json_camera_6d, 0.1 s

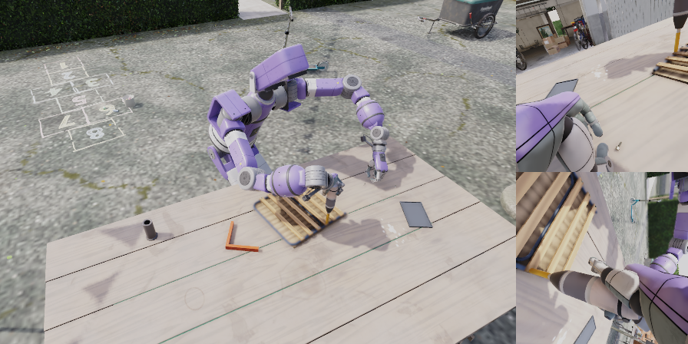R 333 93 1248, 76 58 29, 1 -46 89, 0, tips 71 93 79, 21 34 81, 5 37 71, -12 43 47. L 537 35 1555, -29 78 55, -28 -62 74, 4, tips 18 -33 106, 18 -61 108, 6 -44 75, -10 -40 66. Base. Camera 1063, -1 -76 -64
{"right": {"position": [0.333, 0.093, 1.248], "rotation": [-0.650, 0.674, 0.350, 0.007, -0.455, 0.890], "gripper": 0.000, "thumb": [0.071, 0.093, 0.079], "index": [0.021, 0.034, 0.081], "middle": [0.005, 0.037, 0.071], "ring": [-0.012, 0.043, 0.047]}, "left": {"position": [0.537, 0.035, 1.555], "rotation": [-0.917, -0.057, -0.394, -0.277, -0.617, 0.736], "gripper": 0.004, "thumb": [0.018, -0.033, 0.106], "index": [0.018, -0.061, 0.108], "middle": [0.006, -0.044, 0.075], "ring": [-0.010, -0.040, 0.066]}, "base": [0.000, 0.000, 0.000]}

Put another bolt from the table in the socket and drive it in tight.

{"right": {"position": [0.332, 0.096, 1.251], "rotation": [-0.648, 0.676, 0.352, 0.009, -0.455, 0.890], "gripper": 0.000, "thumb": [0.065, 0.095, 0.081], "index": [0.021, 0.033, 0.075], "middle": [0.005, 0.038, 0.065], "ring": [-0.013, 0.045, 0.046]}, "left": {"position": [0.537, 0.036, 1.555], "rotation": [-0.917, -0.057, -0.394, -0.277, -0.617, 0.736], "gripper": 0.004, "thumb": [0.018, -0.033, 0.106], "index": [0.018, -0.061, 0.108], "middle": [0.006, -0.044, 0.075], "ring": [-0.010, -0.040, 0.066]}, "base": [0.000, 0.000, 0.000]}
